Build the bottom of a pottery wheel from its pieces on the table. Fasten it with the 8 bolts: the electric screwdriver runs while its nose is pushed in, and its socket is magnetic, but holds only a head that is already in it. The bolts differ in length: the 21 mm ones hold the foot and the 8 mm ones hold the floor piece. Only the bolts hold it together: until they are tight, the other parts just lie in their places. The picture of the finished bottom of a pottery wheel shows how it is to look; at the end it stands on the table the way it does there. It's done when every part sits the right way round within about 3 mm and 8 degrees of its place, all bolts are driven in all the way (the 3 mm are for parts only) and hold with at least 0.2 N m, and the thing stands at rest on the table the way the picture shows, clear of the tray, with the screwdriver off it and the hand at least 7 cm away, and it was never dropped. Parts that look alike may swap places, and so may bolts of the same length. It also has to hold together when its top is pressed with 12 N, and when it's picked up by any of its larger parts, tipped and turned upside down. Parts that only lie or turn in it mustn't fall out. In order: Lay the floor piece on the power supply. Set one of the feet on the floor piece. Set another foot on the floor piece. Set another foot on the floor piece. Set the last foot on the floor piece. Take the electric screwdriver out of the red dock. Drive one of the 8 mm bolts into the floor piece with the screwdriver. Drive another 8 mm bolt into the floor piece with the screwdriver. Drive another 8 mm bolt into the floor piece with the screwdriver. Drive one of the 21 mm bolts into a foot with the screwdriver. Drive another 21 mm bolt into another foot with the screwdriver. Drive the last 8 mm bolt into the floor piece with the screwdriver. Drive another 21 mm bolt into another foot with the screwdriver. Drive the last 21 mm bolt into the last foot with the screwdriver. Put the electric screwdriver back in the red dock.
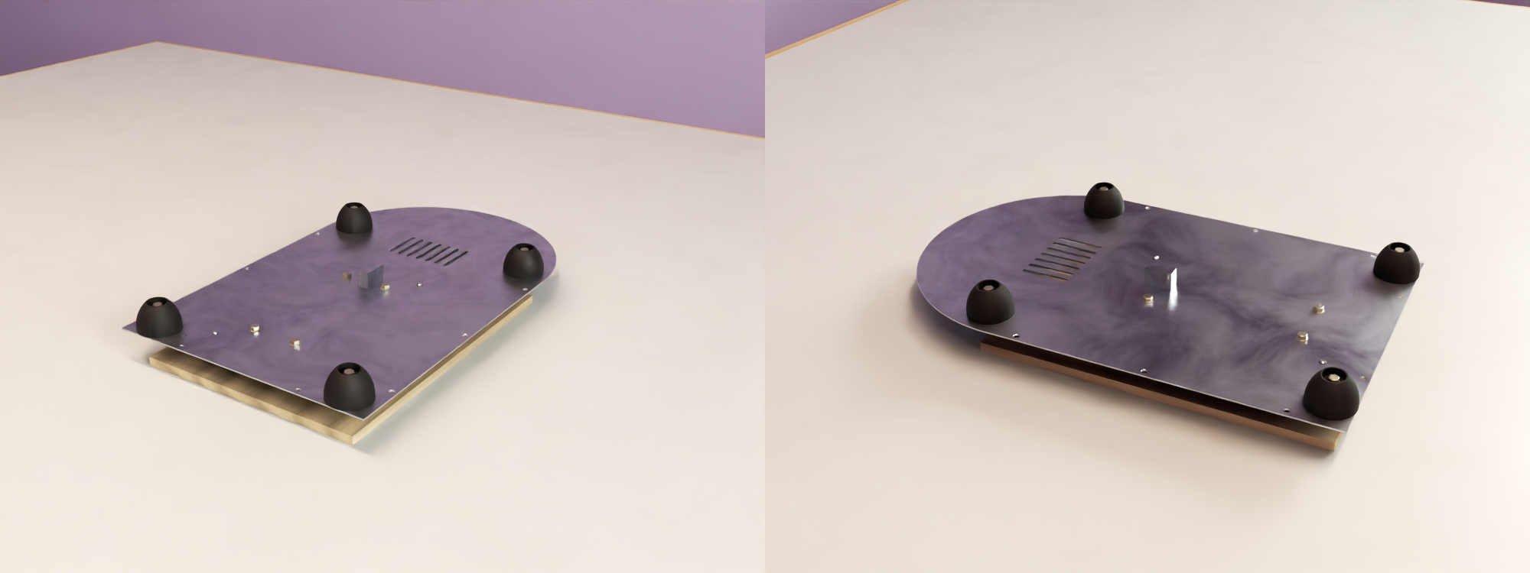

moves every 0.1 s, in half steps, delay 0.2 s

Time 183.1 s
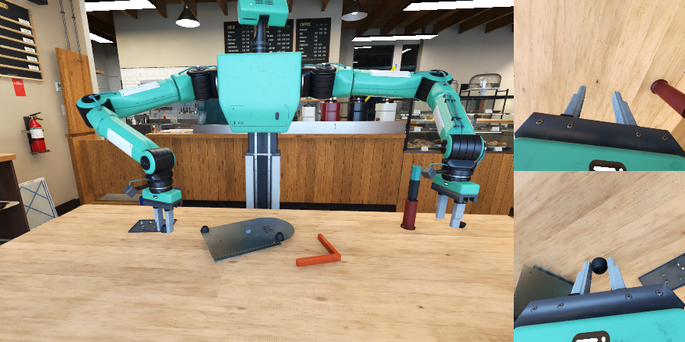C514 R433589423500600500408500540027e362500474 L641580416500600501497499600046e665480494

R581500474500480500500 L581516574e508482551
R581500472500478500500 L574516578
R583500472500478500500 L569516581
R583500474498480500500 L569514581e501480543
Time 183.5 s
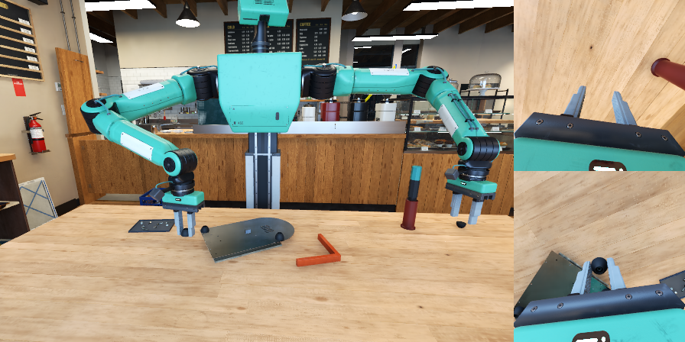C514 R450589417500600499404500526027e373504461 L660584428500600500485500599046e666475504

R570514479498484500500e564510456 L569518581
R550526484500488500500 L570518580e500488531
R529528490500492498500e536510485 L563514572
R510532502 L554514564e500500522
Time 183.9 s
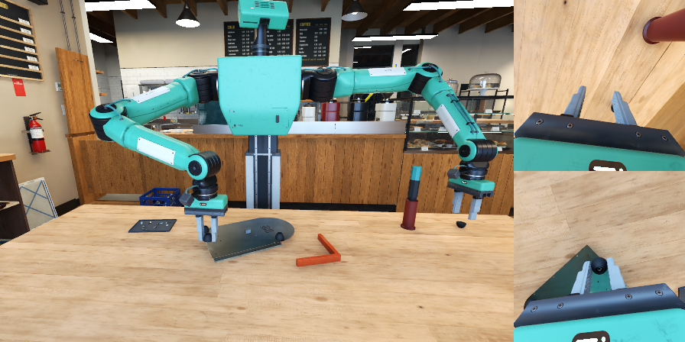C514 R467591411499600499401499513027e387508451 L675588444500600500485500599046e667470513

R500516500e510504500 L539504547
R499514506 L522506531e500506510
R500500500 L511498515
hold
